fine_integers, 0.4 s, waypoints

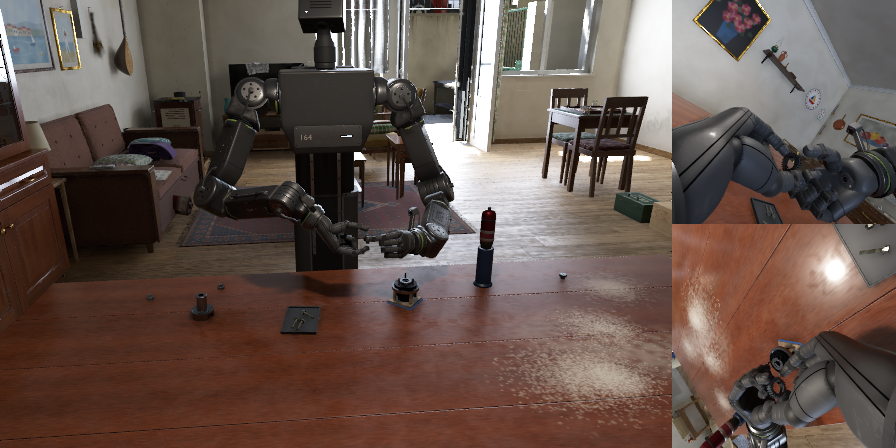R 479 59 161, 0 100 0, 34 0 -94, 20, tips 13 17 104, 12 62 105, 6 36 62, -9 34 56, -18 33 50. L 479 72 159, 3 -100 2, -94 -3 -34, 10, tips 13 -24 105, 12 -56 105, 5 -37 59, -8 -34 52, -18 -34 47. Base. Camera 1564 -86 582, -94 7 -33, 8 100 -1
47905,5906,16063,-15580,-2715,-2688,1975,1252,1667,10404,1249,6164,10504,559,3640,6204,-853,3358,5568,-1821,3302,5017,47877,7215,15912,10428,-14343,14896,1006,1267,-2353,10460,1245,-5580,10491,546,-3658,5891,-834,-3448,5226,-1792,-3377,4745,0,0,0

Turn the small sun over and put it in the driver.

47899,5895,16051,-15581,-2716,-2689,2016,1247,1665,10399,1249,6162,10501,559,3656,6150,-855,3349,5565,-1812,3302,5027,47878,7217,15915,10429,-14342,14897,0,1250,-2690,10358,1345,-5280,10491,539,-3656,5878,-839,-3456,5208,-1768,-3382,4747,-3,21,1
